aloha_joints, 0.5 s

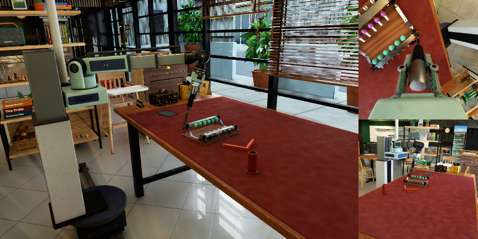R joints 37 93 137 137 -8 -110 -103, 561 -427 233, -32 6 -95, -85 43 31, 29. Torso joints 685. Base. Camera -263 -1731 593, 46 83 -31, 87 -50 -4
[0.650, 1.616, 0.137, 0.137, -0.140, -1.917, -1.799, 0.30, 0.685, 0.000, 0.000, 0.000]

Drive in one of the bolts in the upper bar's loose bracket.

[0.655, 1.593, 0.133, 0.133, -0.140, -1.889, -1.799, 0.00, 0.685, 0.000, 0.000, 0.000]
